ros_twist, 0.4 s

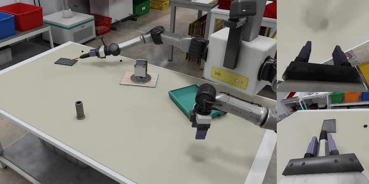R 274 -960 101, 60 -78 -18, -79 -61 0, 28. L 551 109 166, 3 -3 -100, 71 71 0, 64. Base. Camera 1343 521 899, -61 -58 -53, -69 73 -1

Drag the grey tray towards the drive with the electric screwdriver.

right_twist: {linear: {x: 0.001, y: -0.001, z: 0.015}, angular: {x: 0.00, y: 0.00, z: 0.00}}
right_gripper: {position: 0.000}
left_twist: {linear: {x: 0.000, y: 0.000, z: 0.000}, angular: {x: 0.00, y: 0.00, z: 0.00}}
left_gripper: {position: 0.064}
cmd_vel: {linear: {x: 0.000, y: 0.000}, angular: {z: 0.000}}
